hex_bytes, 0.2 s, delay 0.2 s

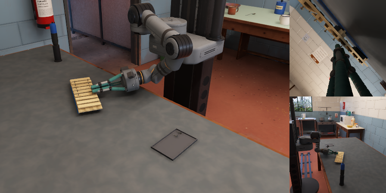R -219 559 1060, -93 10 -34, 9 99 5, 4. Base. Camera 612, 1 49 87, 100 -1 0

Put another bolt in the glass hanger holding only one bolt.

800824804800800800FFF800800800
